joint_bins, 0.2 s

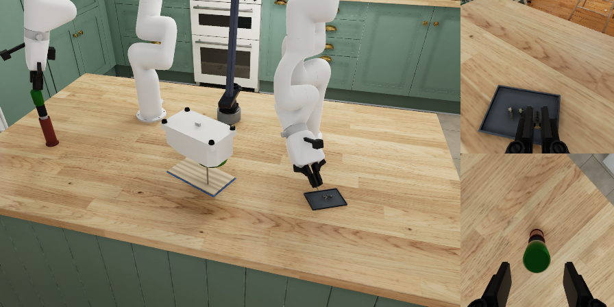R joints 1 -36 -38 142 -30 55 25, 347 -599 259, 19 -20 -96, -70 -71 0, 58. L joints -51 -13 58 167 -124 33 167, 401 385 65, 64 49 -59, 60 -80 0, 8. Camera 1362 370 815, -79 -21 -58, -26 97 0

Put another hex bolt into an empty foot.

128 128 128 128 128 128 128 167 132 108 126 124 180 104 94 0
